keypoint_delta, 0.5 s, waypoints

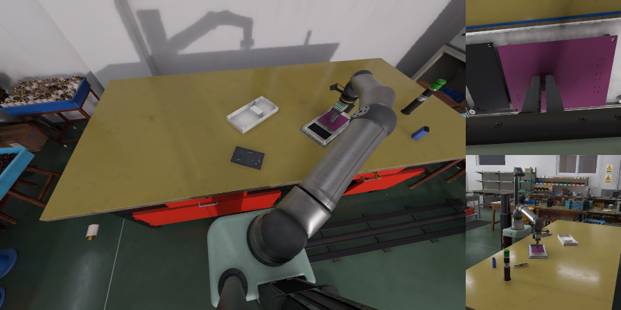R 542 595 630, 0 100 0, 79 0 61, 7. Base. Camera 644, 0 83 55, 100 0 0

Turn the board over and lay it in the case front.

R500504500505501505495501497 B500500500
